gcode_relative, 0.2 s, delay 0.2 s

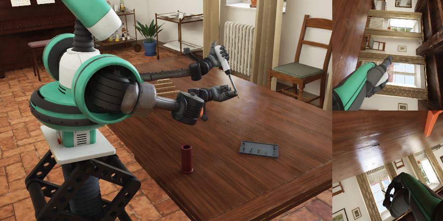R 727 -1 154, 81 -55 22, 58 65 -49, 0, tips 19 41 106, 19 54 108, 6 45 63, -10 43 56, -22 41 51. L 755 108 355, 74 -33 59, -60 -71 37, 0, tips 68 -94 79, 21 -36 79, 5 -30 68, -11 -28 65, -27 -34 70. Base. Camera -230 -1033 706, 44 79 -41, 86 -50 -4

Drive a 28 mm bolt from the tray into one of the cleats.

T1 G91 G1 X-0.5 Y2.0 Z-1.3
